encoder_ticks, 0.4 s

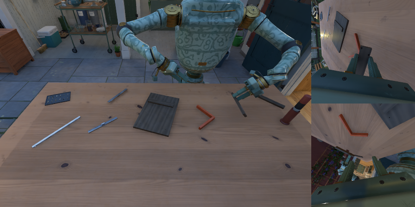R joints 76 68 -78 110 -75 64 56, 439 -192 210, 0 76 -65, -74 -43 -51, 53. L joints 68 48 -75 96 123 -65 51, 491 123 126, 0 -69 -72, -1 72 -69, 29. Torso joints 309. Base. Camera 1137 -340 690, -72 1 -69, 0 100 1
2908,2823,1160,3304,1197,2780,2685,53,2818,2592,1197,3135,3442,1311,2628,29,309,0,0,2048

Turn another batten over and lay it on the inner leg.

2722,2745,1265,3214,1431,2702,2201,49,2579,2557,1367,3204,3629,1476,2337,0,309,0,0,2048
